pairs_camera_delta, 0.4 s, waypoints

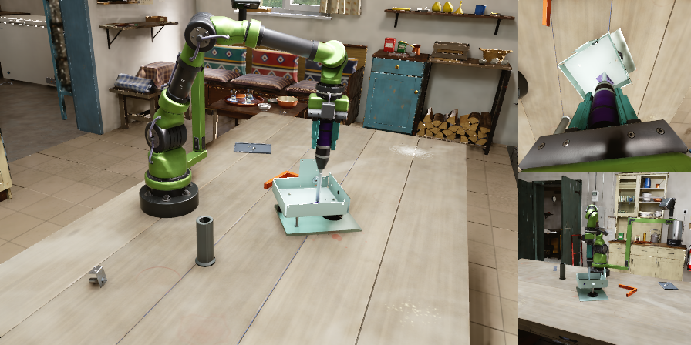R 166 -74 1074, -4 92 39, 99 10 -11, 37. Camera 1361, 4 -91 -41

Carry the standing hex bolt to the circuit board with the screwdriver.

position x=+0 y=+3 z=+0 rotation rx=-0.2 ry=+0.1 rz=-0.3 grip=-36
